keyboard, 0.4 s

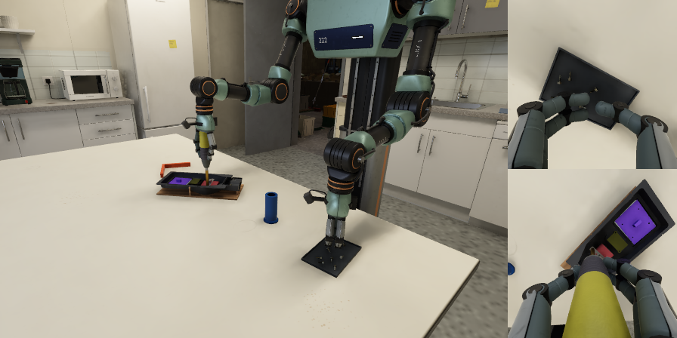R -172 302 961, -2 100 0, -63 -2 78, 28, tips 0 -23 146, 12 22 146, -12 22 146. L 204 425 608, -1 100 1, 28 -1 96, 7, tips 0 13 130, 12 -12 131, -12 -12 130. Base. Camera 1221, 0 35 94, 100 0 0

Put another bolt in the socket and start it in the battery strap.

R> a1 r1 w2 x15 L> f5 e1 x1
